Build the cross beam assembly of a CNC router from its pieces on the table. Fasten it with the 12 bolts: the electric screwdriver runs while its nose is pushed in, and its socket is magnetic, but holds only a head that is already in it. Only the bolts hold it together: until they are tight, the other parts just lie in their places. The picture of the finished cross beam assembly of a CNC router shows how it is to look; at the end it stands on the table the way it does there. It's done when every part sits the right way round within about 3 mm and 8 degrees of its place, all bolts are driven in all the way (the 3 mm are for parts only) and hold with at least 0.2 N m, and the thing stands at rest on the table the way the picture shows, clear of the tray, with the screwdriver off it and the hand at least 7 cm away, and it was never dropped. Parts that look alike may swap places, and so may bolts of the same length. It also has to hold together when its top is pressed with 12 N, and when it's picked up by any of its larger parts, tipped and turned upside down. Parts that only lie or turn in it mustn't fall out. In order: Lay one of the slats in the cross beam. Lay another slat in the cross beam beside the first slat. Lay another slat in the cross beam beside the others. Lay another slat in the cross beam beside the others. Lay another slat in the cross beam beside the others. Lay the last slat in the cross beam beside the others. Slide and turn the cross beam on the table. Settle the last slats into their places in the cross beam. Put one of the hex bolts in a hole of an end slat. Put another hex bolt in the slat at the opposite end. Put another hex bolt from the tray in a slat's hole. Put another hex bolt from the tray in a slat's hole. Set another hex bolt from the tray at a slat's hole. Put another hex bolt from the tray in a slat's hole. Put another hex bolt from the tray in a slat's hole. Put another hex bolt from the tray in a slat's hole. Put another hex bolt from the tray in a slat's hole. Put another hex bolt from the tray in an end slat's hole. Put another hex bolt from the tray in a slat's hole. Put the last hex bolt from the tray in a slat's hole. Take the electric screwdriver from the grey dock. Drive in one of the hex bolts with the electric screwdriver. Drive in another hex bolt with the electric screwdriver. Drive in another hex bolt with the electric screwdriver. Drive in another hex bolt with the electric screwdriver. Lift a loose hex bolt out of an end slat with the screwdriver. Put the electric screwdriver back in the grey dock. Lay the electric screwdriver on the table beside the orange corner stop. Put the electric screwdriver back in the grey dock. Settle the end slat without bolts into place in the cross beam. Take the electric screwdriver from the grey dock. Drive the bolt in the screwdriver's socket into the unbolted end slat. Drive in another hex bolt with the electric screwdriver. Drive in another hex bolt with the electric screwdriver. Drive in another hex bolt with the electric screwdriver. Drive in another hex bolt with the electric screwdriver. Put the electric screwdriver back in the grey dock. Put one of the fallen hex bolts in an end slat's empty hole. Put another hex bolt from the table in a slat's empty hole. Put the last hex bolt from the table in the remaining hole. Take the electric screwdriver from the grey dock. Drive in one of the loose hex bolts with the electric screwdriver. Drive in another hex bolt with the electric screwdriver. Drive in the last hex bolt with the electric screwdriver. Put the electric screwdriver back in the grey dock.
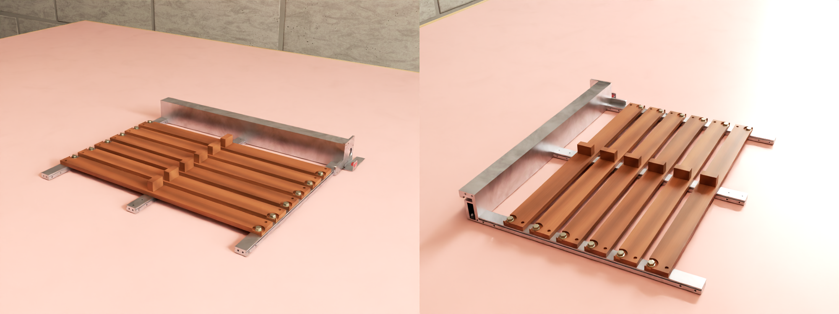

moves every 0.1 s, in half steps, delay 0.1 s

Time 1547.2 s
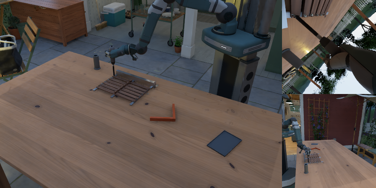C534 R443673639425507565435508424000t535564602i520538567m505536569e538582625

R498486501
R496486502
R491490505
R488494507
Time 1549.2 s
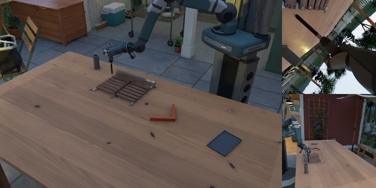C534 R440670641425507566434507425000t535564602i520538567m505536568e539582625

hold
hold
hold
hold
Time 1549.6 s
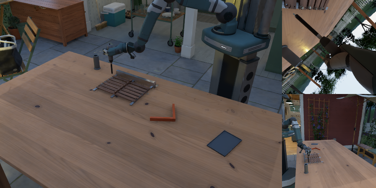C534 R440670641425507566434507425000t535564602i520538567m505536568e539582625

hold
hold
hold
hold
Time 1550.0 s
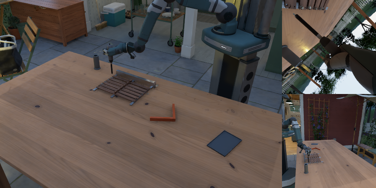C534 R440670641425507566434507425000t535564602i520538567m505536568e539582625

hold
hold
hold
hold
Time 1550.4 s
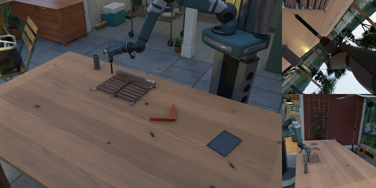C534 R440670641425507566434507425000t535564602i520538567m505536568e539582625

hold
hold
hold
hold
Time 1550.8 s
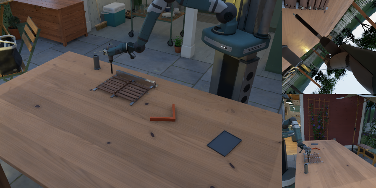C534 R440670641425507566434507425000t535564602i520538567m505536568e539582625

hold
hold
hold
hold
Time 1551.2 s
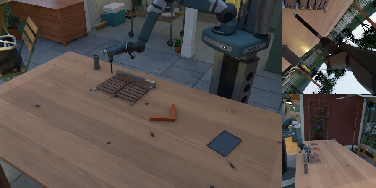C534 R440670641425507566434507425000t535564602i520538567m505536568e539582625

hold
hold
hold
hold
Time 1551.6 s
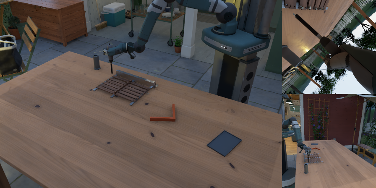C534 R440670641425507566434507425000t535564602i520538567m505536568e539582625

hold
hold
hold
hold
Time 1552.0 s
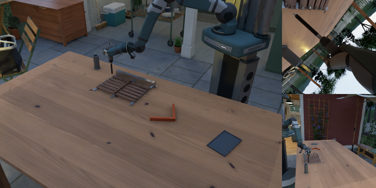C534 R440670641425507566434507425000t535564602i520538567m505536568e539582625

hold
hold
hold
hold
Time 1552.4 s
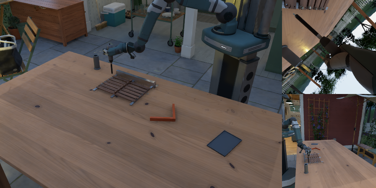C534 R440670641425507566434507425000t535564602i520538567m505536568e539582625

hold
hold
hold
hold
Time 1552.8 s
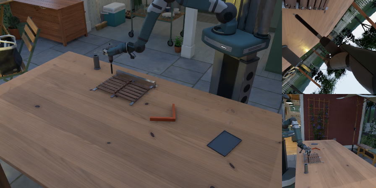C534 R440670641425507566434507425000t535564602i520538567m505536568e539582625

hold
hold
hold
hold
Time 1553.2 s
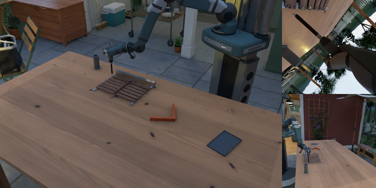C534 R440670641425507566434507425000t535564602i520538567m505536568e539582625

hold
hold
hold
hold
